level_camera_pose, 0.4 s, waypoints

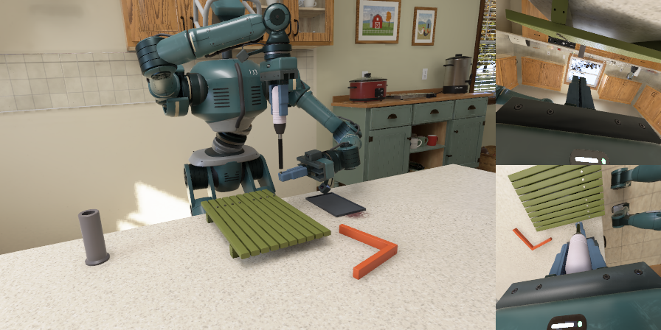R 75 65 778, 1 100 0, -37 0 93, 33. L 84 239 783, -92 12 -37, 37 0 -93, 2. Base. Camera 343, -1 25 97, 100 5 0
R519516445501600500463500593033 L521560446408512463537500407002 B500500500

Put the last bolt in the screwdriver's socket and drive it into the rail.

R519516445501600500463500593000 L521558446408512463537500407000
